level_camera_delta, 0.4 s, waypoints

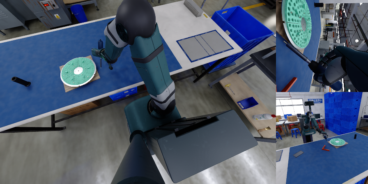R -292 556 549, -9 63 77, -98 -20 5, 24, tips 16 27 124, 22 66 125, 5 67 125. Base. Camera 721, 0 93 36, 100 0 0

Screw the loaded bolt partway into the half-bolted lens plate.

R409463485550472490485t502524492i499485495m499493497 B500500500
